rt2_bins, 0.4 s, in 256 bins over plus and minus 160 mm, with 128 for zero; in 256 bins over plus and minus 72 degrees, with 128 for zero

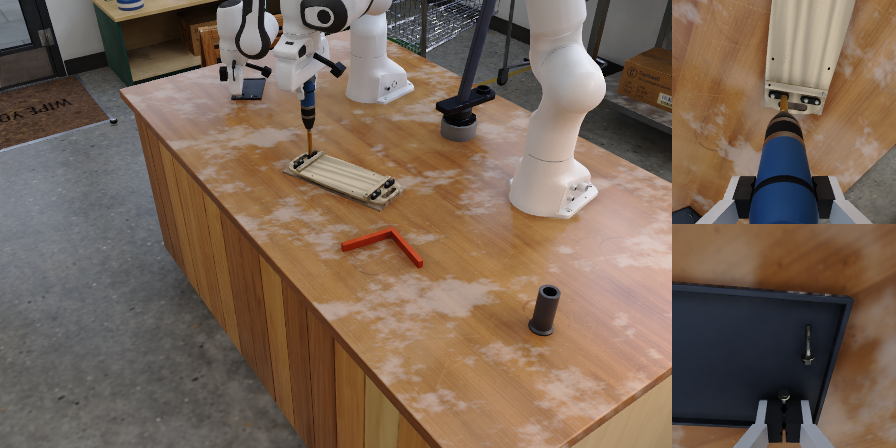R 408 -578 16, 1 -1 -100, 49 87 0, 2. L 430 -108 213, -2 4 -100, 87 49 1, 36. Camera 1173 1180 917, -43 -67 -60, -84 55 -2

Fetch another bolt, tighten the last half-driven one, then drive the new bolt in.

0 128 128 128 128 128 128 254 128 129 126 128 128 128 255
